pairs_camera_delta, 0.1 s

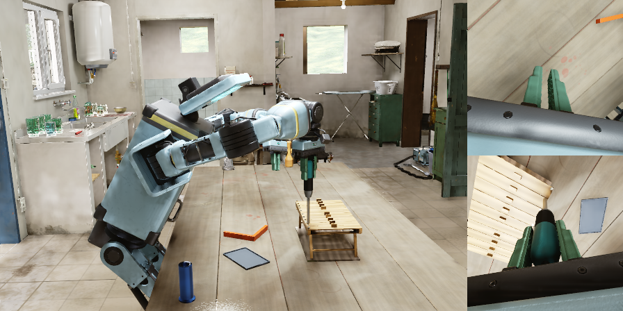R 247 65 1469, 2 98 20, -76 15 -63, 31. L 188 55 1984, 2 99 -14, -78 -7 -62, 10. Base. Camera 1416, -3 -98 -20

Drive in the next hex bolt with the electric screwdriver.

R: position x=+0 y=+1 z=+1 rotation rx=-0.4 ry=+0.1 rz=-0.2 grip=-31 | L: position x=+0 y=+0 z=+0 rotation rx=+0.0 ry=-0.1 rz=+0.0
